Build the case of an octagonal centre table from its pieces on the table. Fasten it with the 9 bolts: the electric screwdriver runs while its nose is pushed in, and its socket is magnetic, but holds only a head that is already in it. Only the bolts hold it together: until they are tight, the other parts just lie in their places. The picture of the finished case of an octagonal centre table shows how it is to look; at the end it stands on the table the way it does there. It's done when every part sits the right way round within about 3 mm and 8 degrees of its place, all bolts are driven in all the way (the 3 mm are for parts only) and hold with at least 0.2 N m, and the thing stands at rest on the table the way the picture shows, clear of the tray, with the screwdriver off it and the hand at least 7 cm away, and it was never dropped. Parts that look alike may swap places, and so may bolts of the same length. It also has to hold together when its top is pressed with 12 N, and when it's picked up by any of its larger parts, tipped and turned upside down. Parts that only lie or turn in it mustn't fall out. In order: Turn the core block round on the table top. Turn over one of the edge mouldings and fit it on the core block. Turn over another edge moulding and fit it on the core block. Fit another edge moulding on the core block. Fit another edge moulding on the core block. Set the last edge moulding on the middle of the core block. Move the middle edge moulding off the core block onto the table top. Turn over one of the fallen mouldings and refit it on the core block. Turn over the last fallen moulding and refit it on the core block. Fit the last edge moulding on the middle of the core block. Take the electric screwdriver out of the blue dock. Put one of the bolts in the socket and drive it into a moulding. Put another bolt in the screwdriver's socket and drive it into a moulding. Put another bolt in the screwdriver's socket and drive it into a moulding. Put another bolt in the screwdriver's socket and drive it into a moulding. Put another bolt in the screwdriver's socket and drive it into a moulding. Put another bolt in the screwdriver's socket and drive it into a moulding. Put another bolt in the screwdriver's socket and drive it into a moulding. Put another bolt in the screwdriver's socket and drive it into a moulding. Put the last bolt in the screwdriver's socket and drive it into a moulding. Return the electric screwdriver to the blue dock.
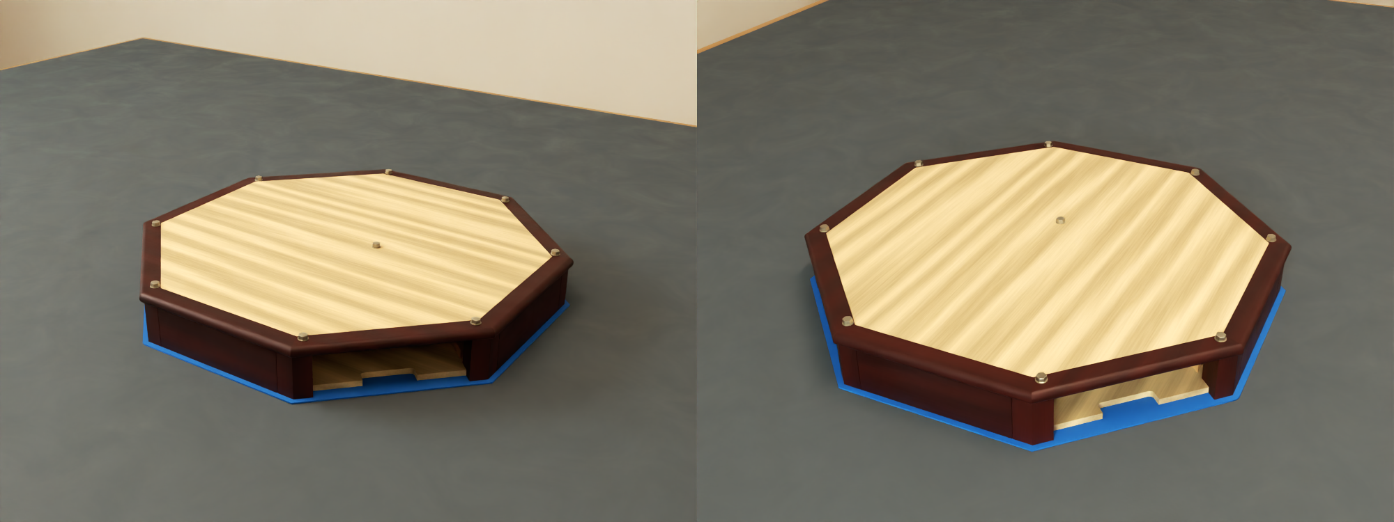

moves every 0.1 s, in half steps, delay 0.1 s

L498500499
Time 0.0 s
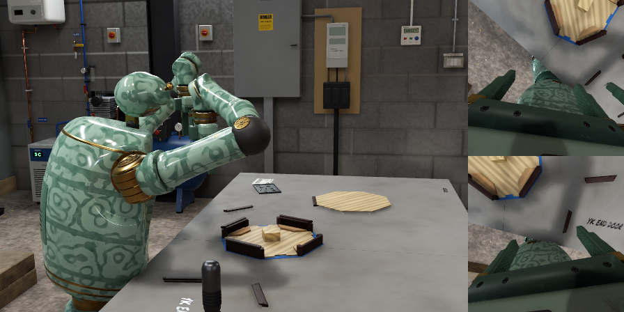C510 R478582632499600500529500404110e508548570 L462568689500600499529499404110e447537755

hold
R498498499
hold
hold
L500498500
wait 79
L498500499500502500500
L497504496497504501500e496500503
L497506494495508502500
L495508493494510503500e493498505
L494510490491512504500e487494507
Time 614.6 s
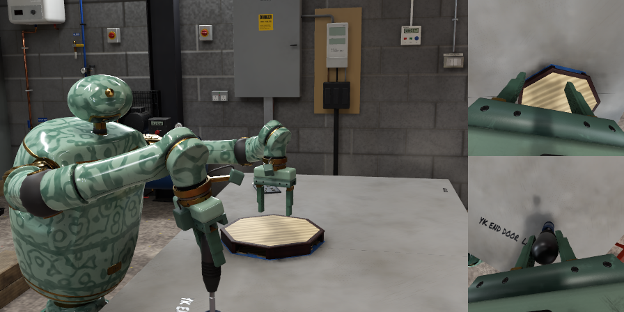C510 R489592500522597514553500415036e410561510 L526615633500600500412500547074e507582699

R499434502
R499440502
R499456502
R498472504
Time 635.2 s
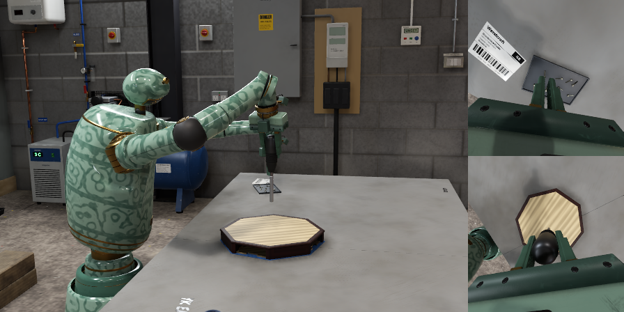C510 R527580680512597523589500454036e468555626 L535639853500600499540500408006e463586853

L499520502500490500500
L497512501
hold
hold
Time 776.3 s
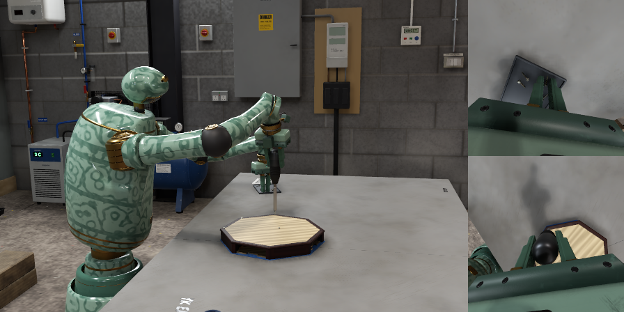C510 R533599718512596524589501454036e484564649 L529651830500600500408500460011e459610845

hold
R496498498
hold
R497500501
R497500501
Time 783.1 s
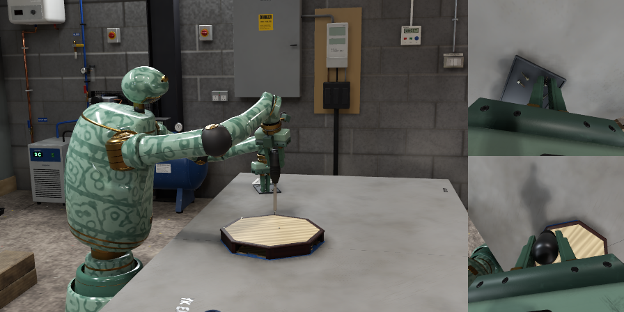C510 R533598719512596524589501454036e484564649 L528651830500600500408500460010e459610845

hold
R498498499
R498500499
hold
R496502500
R494504499
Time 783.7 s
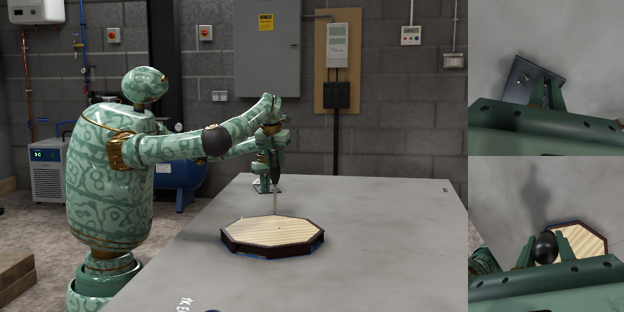C510 R533599718512596524589501454036e484564649 L528651830500600500408500460010e459610845

R495508497
R500496500
R499494502
hold
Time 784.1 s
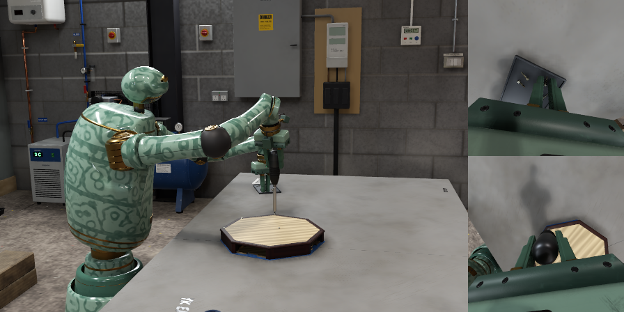C510 R532599718511596524589501454036e484564649 L528651830500600500408500460010e459610845

hold
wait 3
R498494499
R498490499
hold
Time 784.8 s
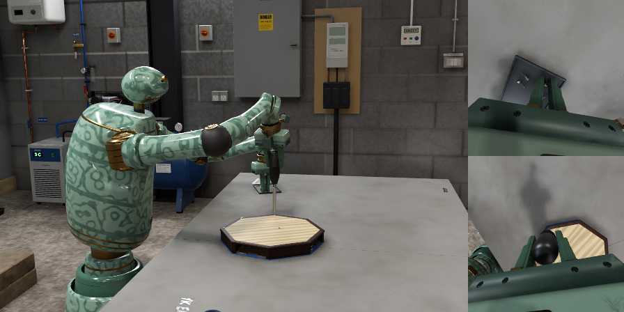C510 R532599718511596524589501454036e484564649 L528651830500600500408500460010e459610845

R502496501
R502500501
hold
hold
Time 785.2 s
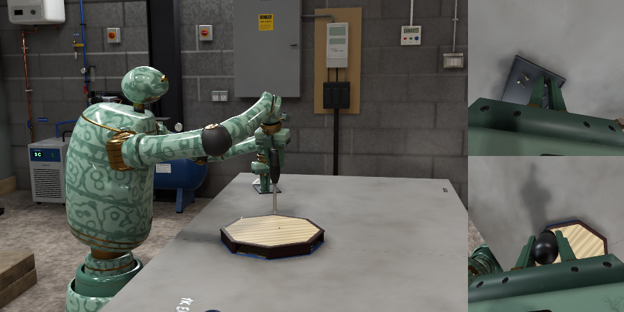C510 R533598718511596524589501454036e484564649 L528651830500600500408500460010e459610845

hold
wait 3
R500498500
R499500502
R497500501
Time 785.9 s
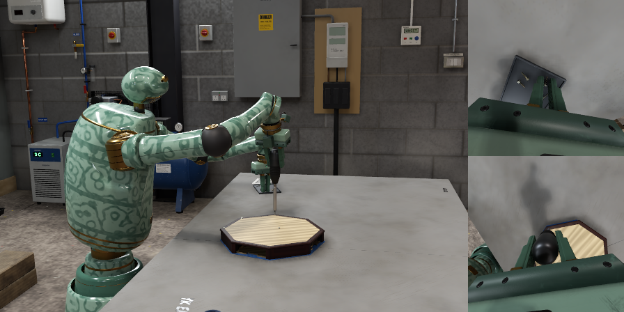C510 R533599718512596524589501454036e484564649 L528651830500600500408500460010e459610845

R498500499
R498502499
R496502498
R495500497
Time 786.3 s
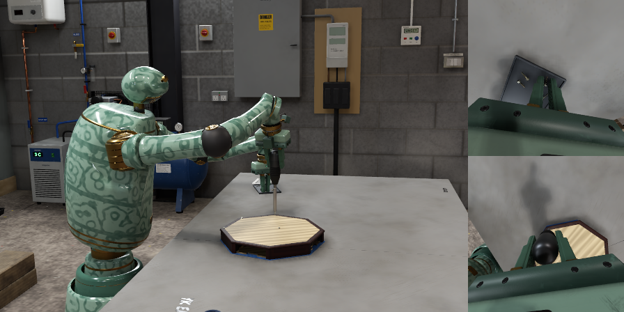C510 R532600718512596524589501454036e484565649 L528651830500600500408500460010e459610845

R496500500
R496502500
R497502501
R497504501
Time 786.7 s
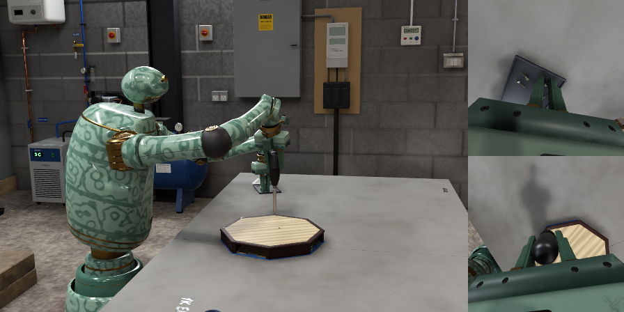C510 R532600718512596524589500454036e484565648 L528651830500600500408500460010e459610845

R498504499
R498504499
R498504499499502502500
R498496499500500500500
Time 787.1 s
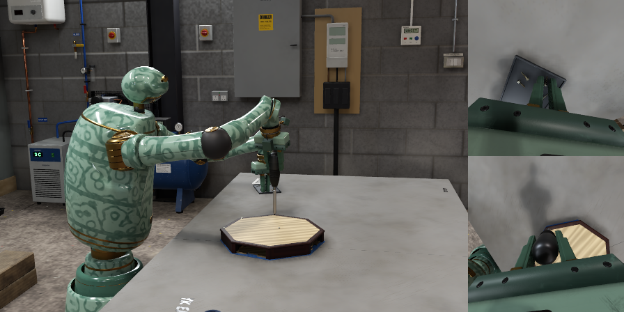C510 R532601718512596525589500454036e484566648 L528651830500600500408500460010e459610845

R498496499499500502500
R498498499499500502500
hold
hold
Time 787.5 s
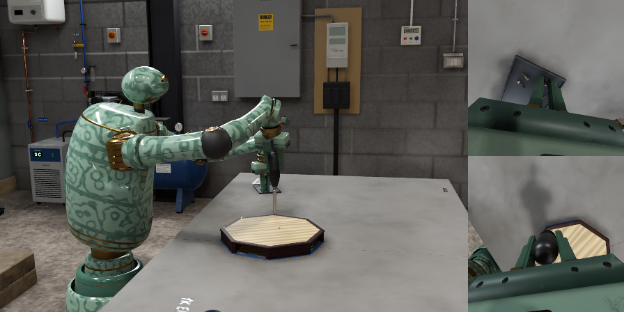C510 R532601718512596524589501454036e484566648 L528651830500600500408500460010e459610845

hold
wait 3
R497500501
R497504501
R499508502
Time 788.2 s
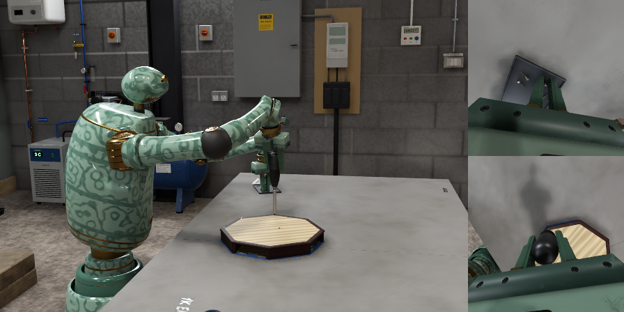C510 R532601718512596524589500454036e484566648 L528651830500600500408500460010e459610845

R500508500
R500506500
R500508500
hold
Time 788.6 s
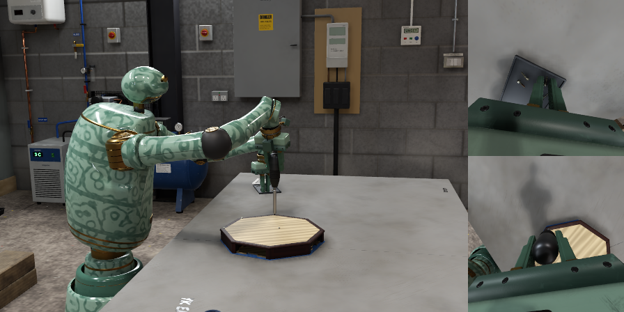C510 R532602718512596524589501454036e484566648 L528651830500600500408500460010e459610845

hold
R497506501
hold
hold
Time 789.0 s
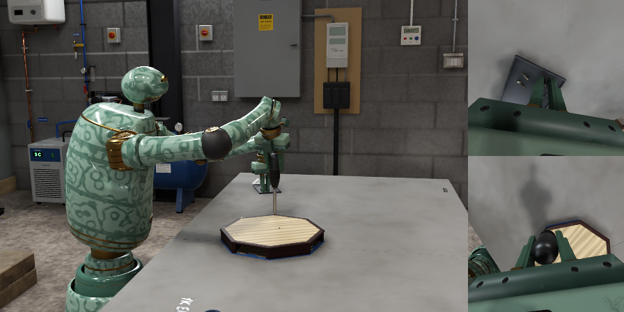C510 R532602719512596524589500454036e484566648 L528651830500600500408500460010e459610845

R500506500
hold
hold
R498508499
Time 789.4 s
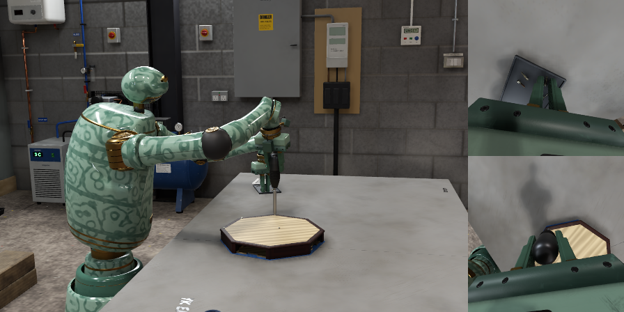C510 R532602719512596524589501454036e484566648 L528651830500600500408500460010e459610845

hold
hold
R500508500
hold
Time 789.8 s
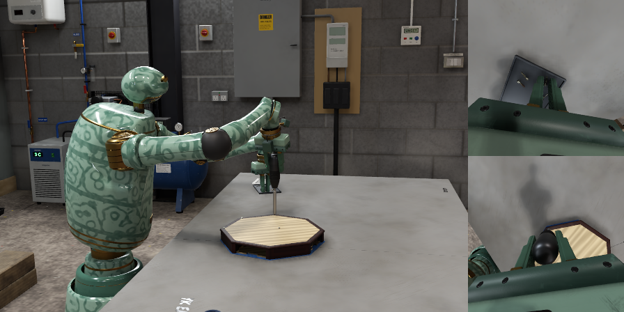C510 R532603718512596524589501454036e484567648 L528651830500600500408500460010e459610845

hold
R498508499
hold
R500508500
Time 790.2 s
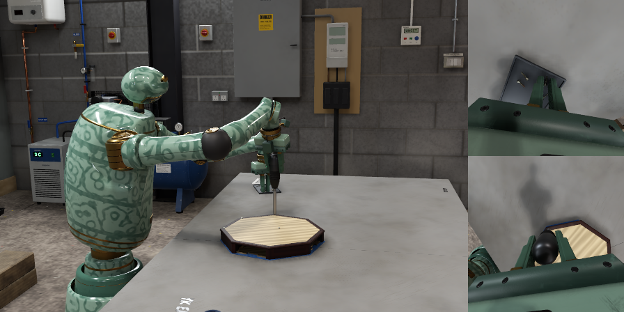C510 R532603718512596524589501454036e484567648 L528651830500600500408500460010e459610845

R500508500
hold
R498510499
hold
